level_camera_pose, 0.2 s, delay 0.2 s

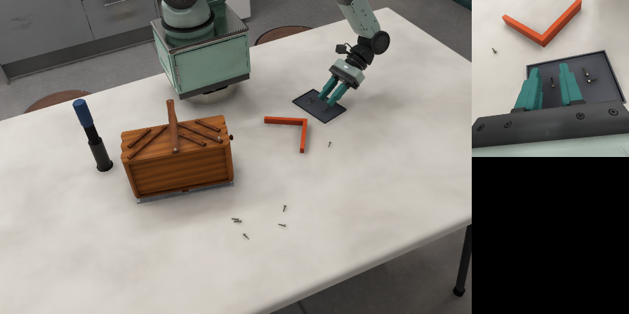R 215 876 1115, -66 57 -48, -59 0 81, 28. Camera 920, -5 70 71, 100 8 0
R554719529434557452441500581028

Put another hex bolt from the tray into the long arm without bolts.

R554722528433557452442500581013
